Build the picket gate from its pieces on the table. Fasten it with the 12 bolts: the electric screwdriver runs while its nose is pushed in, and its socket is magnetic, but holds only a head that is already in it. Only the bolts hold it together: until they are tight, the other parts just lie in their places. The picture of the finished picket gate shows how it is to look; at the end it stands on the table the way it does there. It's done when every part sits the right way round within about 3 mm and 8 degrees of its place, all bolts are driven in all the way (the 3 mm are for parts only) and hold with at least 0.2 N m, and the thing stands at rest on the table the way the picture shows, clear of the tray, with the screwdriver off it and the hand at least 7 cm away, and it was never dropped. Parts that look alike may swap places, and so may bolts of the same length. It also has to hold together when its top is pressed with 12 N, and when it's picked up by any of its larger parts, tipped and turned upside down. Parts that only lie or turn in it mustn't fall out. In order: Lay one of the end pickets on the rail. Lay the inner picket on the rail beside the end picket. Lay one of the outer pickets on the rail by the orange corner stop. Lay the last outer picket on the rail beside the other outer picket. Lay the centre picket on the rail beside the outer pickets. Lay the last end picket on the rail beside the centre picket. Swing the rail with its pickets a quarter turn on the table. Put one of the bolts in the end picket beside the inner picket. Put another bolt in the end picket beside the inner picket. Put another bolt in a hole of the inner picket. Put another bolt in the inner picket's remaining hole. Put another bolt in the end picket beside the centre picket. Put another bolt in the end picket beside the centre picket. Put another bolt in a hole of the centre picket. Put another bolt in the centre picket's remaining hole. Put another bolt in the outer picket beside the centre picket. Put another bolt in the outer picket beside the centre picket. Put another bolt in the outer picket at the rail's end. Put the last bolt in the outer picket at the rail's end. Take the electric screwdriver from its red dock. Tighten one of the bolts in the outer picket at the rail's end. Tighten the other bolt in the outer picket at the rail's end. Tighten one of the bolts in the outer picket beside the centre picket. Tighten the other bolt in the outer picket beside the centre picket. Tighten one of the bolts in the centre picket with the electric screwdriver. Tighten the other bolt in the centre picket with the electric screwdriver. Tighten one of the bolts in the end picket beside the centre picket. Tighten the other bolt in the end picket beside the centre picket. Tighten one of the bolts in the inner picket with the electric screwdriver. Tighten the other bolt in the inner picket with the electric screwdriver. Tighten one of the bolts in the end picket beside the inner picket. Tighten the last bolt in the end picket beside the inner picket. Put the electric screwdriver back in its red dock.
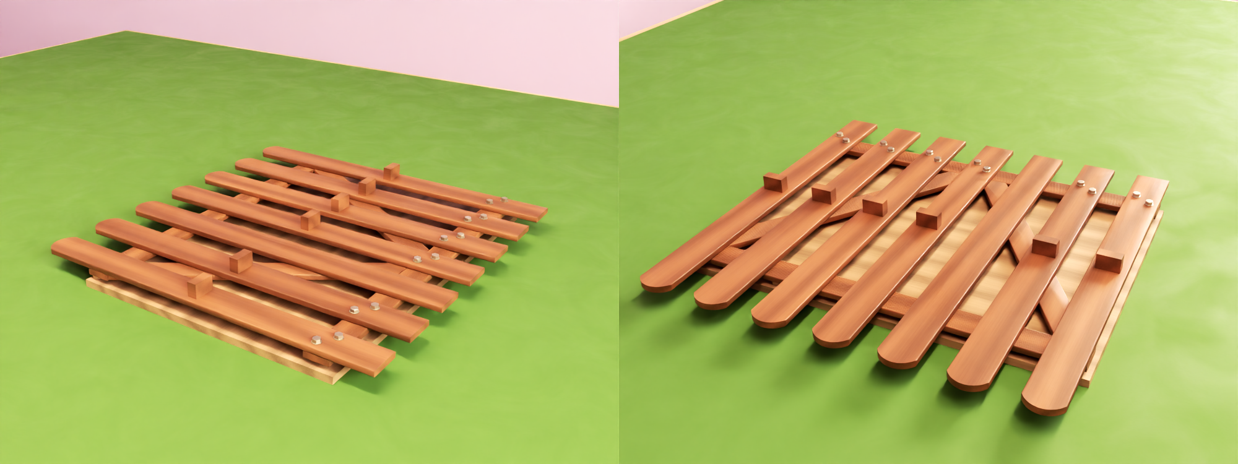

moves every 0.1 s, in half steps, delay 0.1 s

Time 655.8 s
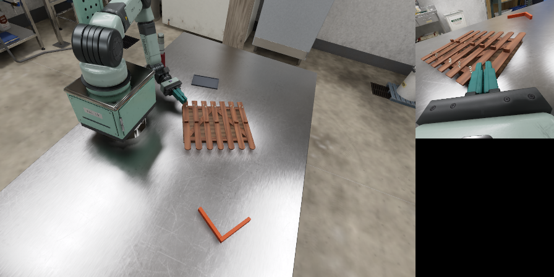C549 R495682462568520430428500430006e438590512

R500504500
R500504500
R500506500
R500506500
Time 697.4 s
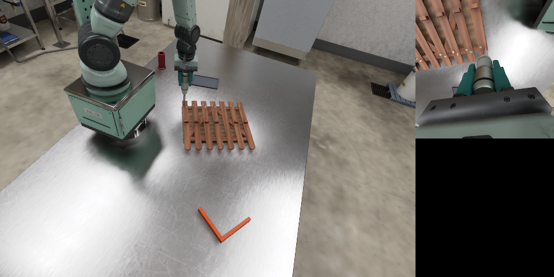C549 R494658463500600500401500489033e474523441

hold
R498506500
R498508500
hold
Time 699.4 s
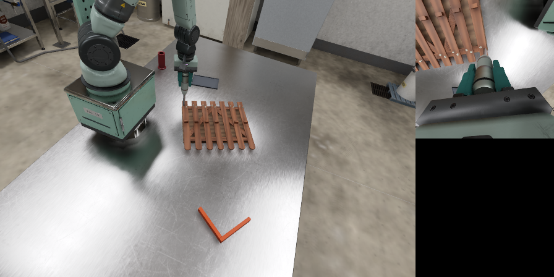C549 R494658463501600500401501489033e474523442

hold
hold
hold
hold
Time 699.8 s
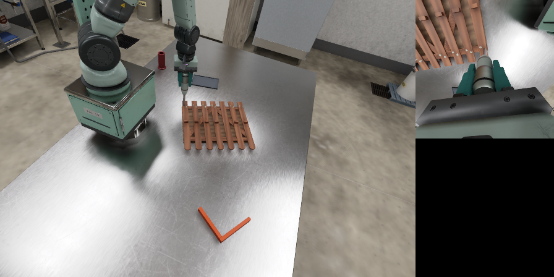C549 R494658463501600500401501489033e474523442

hold
R500508498
hold
hold
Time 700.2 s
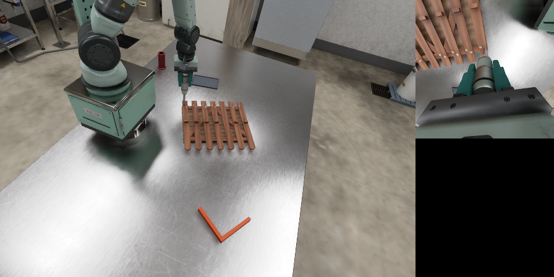C549 R494658463501600501401501489033e475523442

R498506500
hold
hold
hold
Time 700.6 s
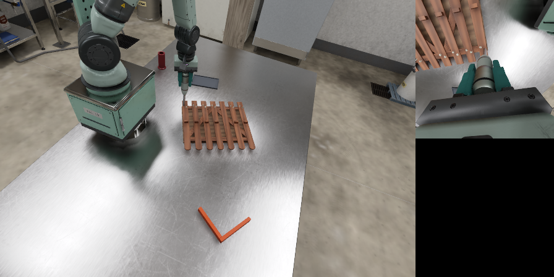C549 R494658463501600500401501489033e475523442

hold
hold
Re520508482
hold
hold
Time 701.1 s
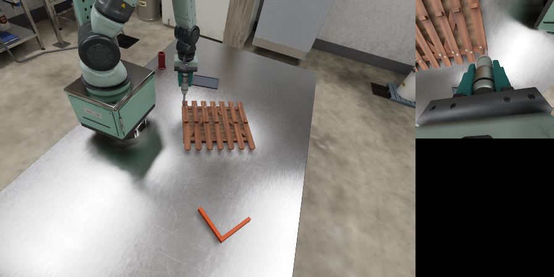C549 R494658463501600500401501489033e475523441

hold
hold
hold
hold
hold
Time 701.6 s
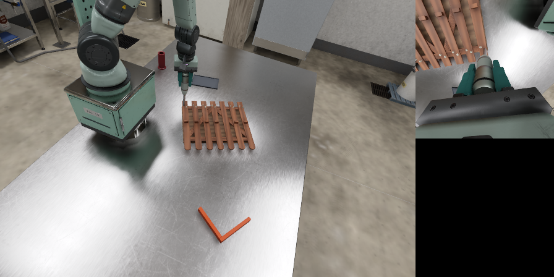C549 R494658463501600500401501489033e476523439

hold
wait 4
R500504498
R500498500
R500496496504502502500
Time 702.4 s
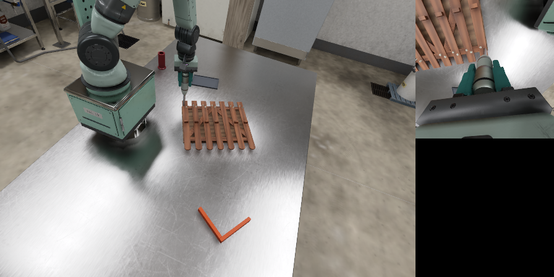C549 R494658463500600501401501489033e476523439

R501498490508500501500
R500500482516500502500
R502502476520500502500
R501506472524500504500
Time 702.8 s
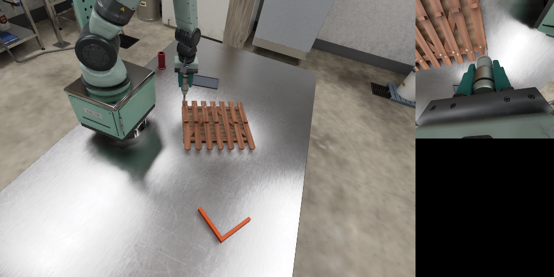C549 R494657460499600509401500489033e477523432

R501506470524500504500
R501508468524500504500
R503508470524500504500
R503508472522500504500
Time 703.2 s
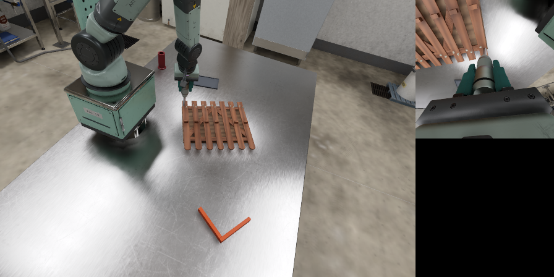C549 R495658455497596528401501489033e482527411

R501510472522500504500
R502508476518500502500
R500506482514500501500
R501502488508500501500
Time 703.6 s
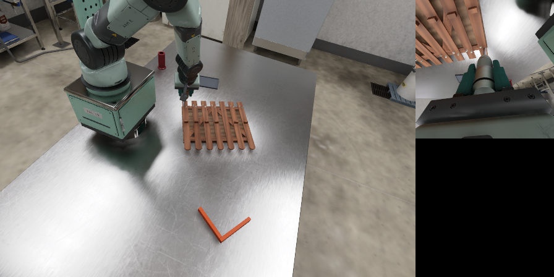C549 R495660449496590544401500489033e484537385

R501496494
R502490498
R500488498
R502486500498500500500
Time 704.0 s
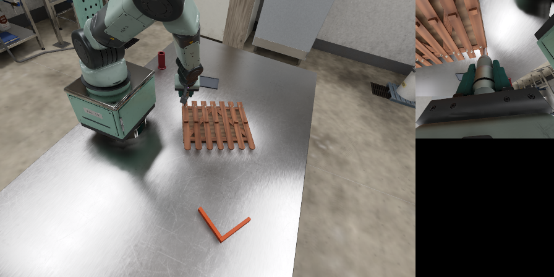C549 R496659448495589546401500489033e483539380

R507486505496500498500
R513484511490500499500
R520482518482500498500
R527476527474500497500
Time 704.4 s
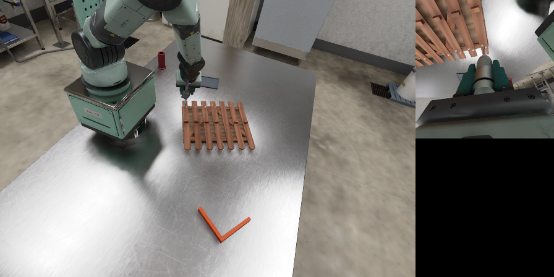C549 R497656450496591541401500489033e481536383

R532474535468500497500
R534476539466500497500
R532480541467500495500
R530486537471500495500
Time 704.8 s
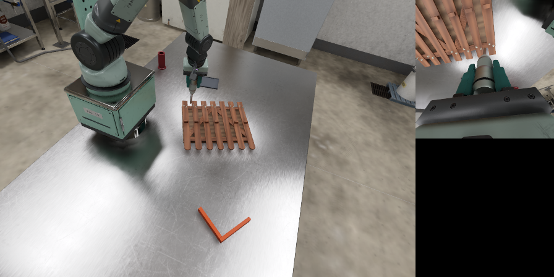C549 R504652457498598519401500489033e481526407

R525488530476500496500
R518492520482500498500
R511496513490500497500
R507500507494500499500
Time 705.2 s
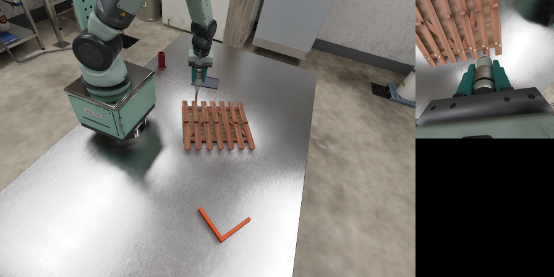C549 R508650463500600503401500489033e480524423

hold
R500498500
hold
hold
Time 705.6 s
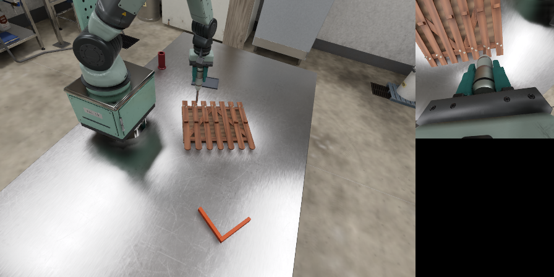C549 R509650463500600501401500489033e481525425

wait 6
R500502498
R500510496
R500518496
R500520498
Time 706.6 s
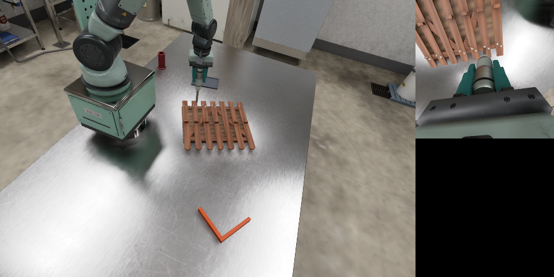C549 R509651463500600501401501489033e481525425

R500522500
R500522500
R500518500
R500512500
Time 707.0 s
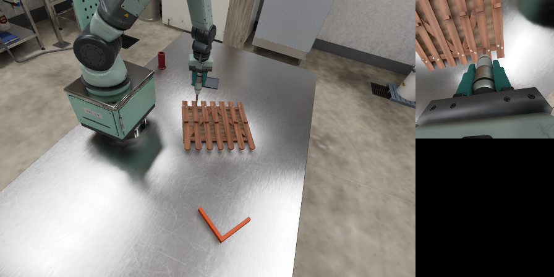C549 R509656463500600501401500489033e484528427

hold
hold
hold
hold
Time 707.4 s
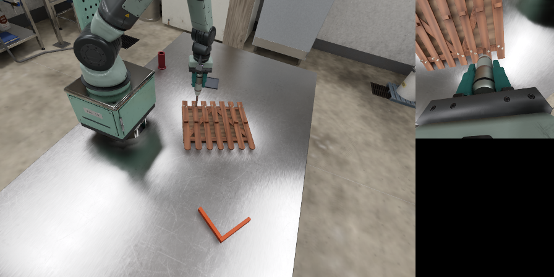C549 R509657463500600501401500489033e485528428

R498506500
hold
R498506500
hold
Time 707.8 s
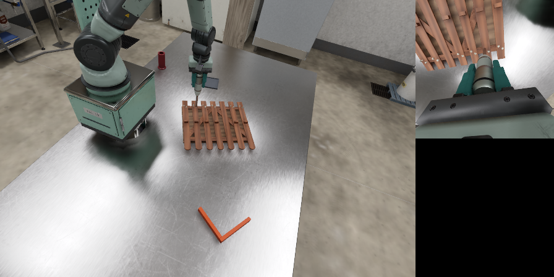C549 R509657463501600500401501489033e485528428

hold
R500508500
hold
hold
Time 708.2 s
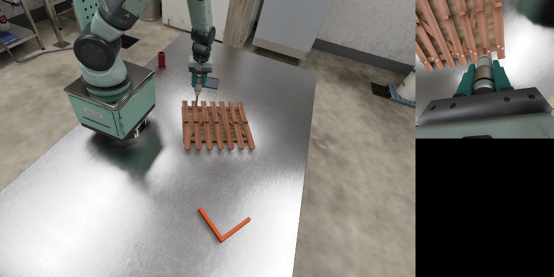C549 R509657463501600500401501489033e485528428

hold
hold
hold
R498506500
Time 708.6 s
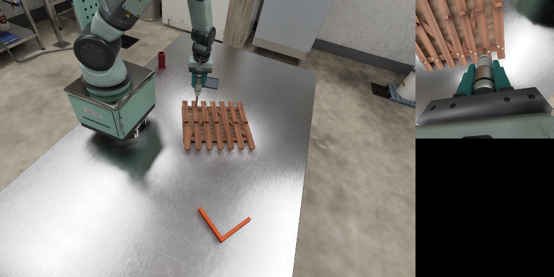C549 R509657463500600500401500489033e485528428

hold
R498508500
hold
hold
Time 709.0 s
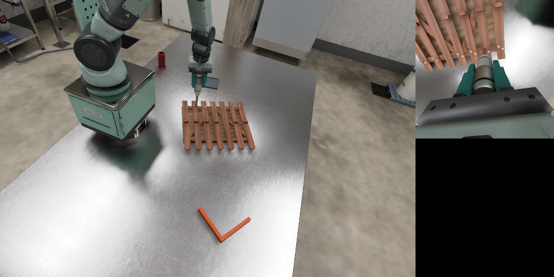C549 R509658463501600500401501489033e485528429

R500506498
hold
hold
R498506500
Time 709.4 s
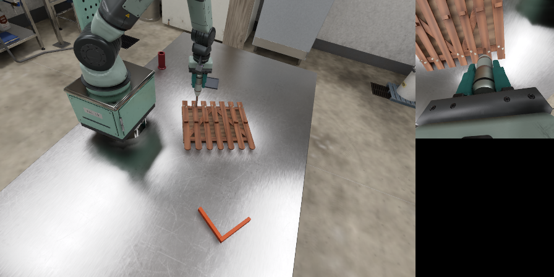C549 R509658463501600501401501489033e485528428

R498508500
hold
hold
hold
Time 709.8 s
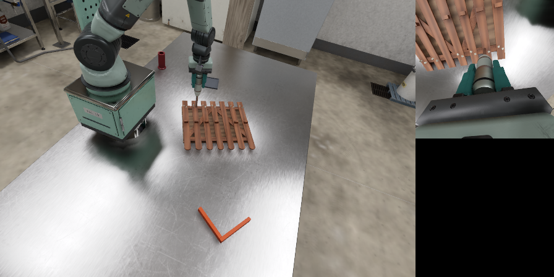C549 R509658463501600500401501489033e485528429

hold
hold
hold
hold
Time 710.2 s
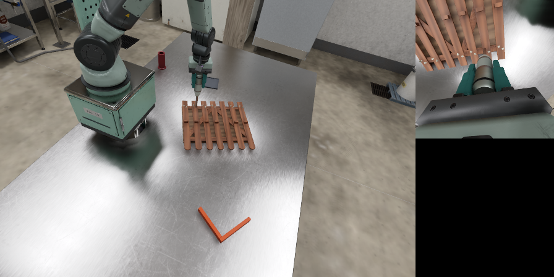C549 R509658463501600500401501489033e485529429

R500508500
hold
hold
hold
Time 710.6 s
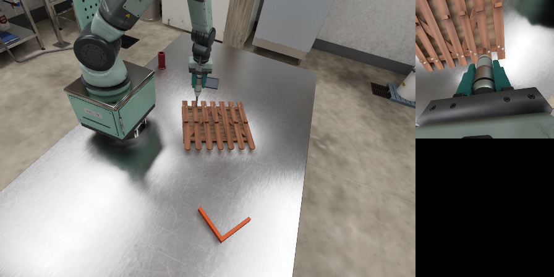C549 R509658463500600500401500489033e486529429

hold
hold
hold
hold
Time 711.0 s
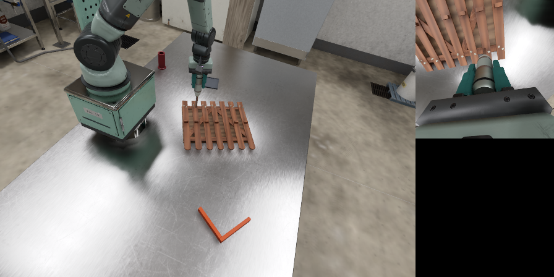C549 R509658463500600500401500489033e486529429

hold
hold
R498508500
hold
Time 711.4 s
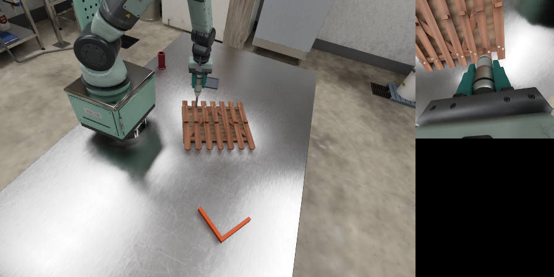C549 R509658463500600500401501489033e486529429

hold
hold
R498506498
hold
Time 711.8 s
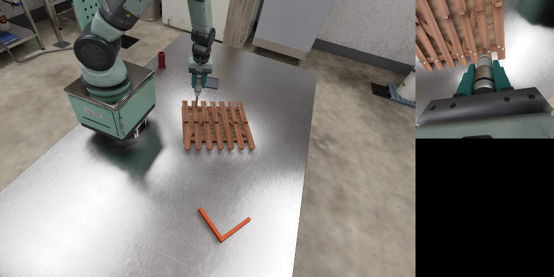C549 R509658463501600500401501489033e486529429

hold
R498508500
hold
hold
